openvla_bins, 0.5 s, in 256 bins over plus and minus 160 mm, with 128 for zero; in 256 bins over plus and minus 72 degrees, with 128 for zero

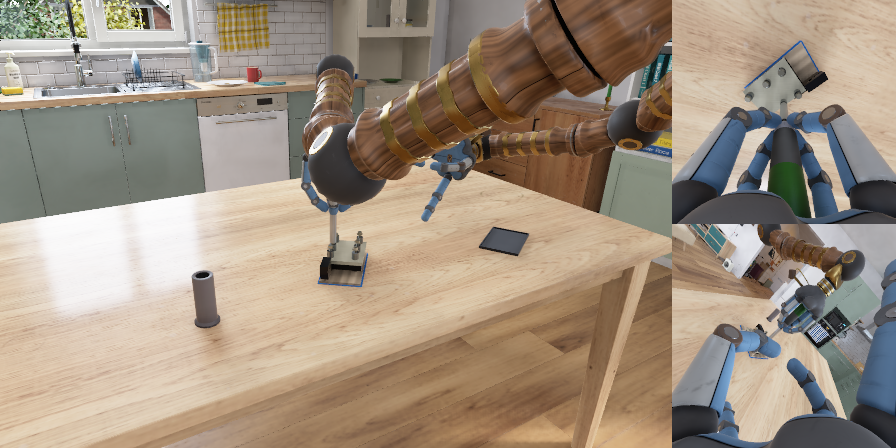R 227 -148 1239, -71 27 -65, -71 -27 65, 19, tips 0 -19 162, 146 0 157, 0 20 163, -146 0 158. L -6 -42 1105, -1 93 36, 0 36 -93, 18, tips 0 20 176, 18 0 175, -1 -18 175, -19 1 175. Base. Camera 524, 0 -93 -38

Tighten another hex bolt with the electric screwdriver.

128 128 128 128 128 128 26 128 128 128 128 128 128 128 128 128 128 128 128 128 130 129 128 128 128 3 128 128 128 128 128 128 128 128 128 128 128 128 128 128 128
